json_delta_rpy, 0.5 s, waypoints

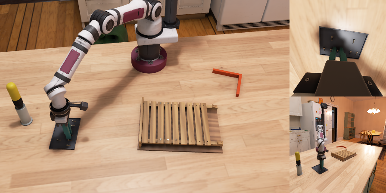R 394 -368 17, 0 0 -100, -99 11 0, 11. Camera 1131 -171 995, -67 9 -74, 13 99 0

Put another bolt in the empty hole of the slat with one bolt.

{"arm": {"position": {"x": -0.1, "y": -0.3, "z": -1.3}, "rotation": {"roll": -0.1, "pitch": -0.1, "yaw": 0.0}, "grip": 0.16}}
